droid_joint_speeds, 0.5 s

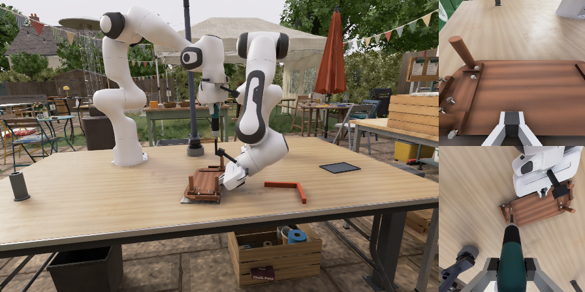R joints 35 -1 21 126 0 54 0, 352 79 288, 1 0 -100, 83 -56 1, 31. L joints 12 36 7 125 80 55 24, 496 70 34, -20 -83 -52, -97 24 0, 0. Camera 1301 -38 380, -96 13 -25, 14 99 -3

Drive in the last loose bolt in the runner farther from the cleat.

[0.00, 0.00, 0.00, 0.00, 0.00, 0.00, 0.00, 0.73, 0.00, 0.00, 0.00, 0.00, 0.00, 0.00, 0.00, 1.00]
